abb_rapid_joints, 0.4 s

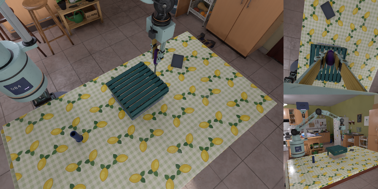R joints -55 51 67 0 62 141, 587 796 348, 0 0 -100, 100 7 0, 30. Torso joints 232. Base. Camera 1076 345 1050, -41 29 -87, 57 82 0
MoveAbsJ [-55.0,51.4,66.9,-0.2,61.5,141.3], vmax, fine, tool0;
g_MoveTo 30.3;
Set_torso [231.5];
Set_base [0.0,0.0,0.0];

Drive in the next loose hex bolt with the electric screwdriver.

MoveAbsJ [-55.1,51.5,67.0,-0.2,61.3,141.3], vmax, fine, tool0;
g_MoveTo 0.0;
